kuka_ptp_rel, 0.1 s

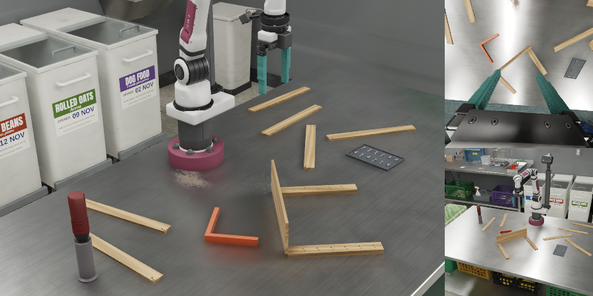R joints 11 9 84 -33 106 -46, 352 -66 353, -1 1 -100, -3 100 1, 80. Camera 1293 -1259 952, -61 65 -45, 74 67 -3

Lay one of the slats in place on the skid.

PTP_REL {A1 -2.71, A2 1.35, A3 0.71, A4 0.87, A5 -1.74, A6 0.96}
GRIP(46.0)
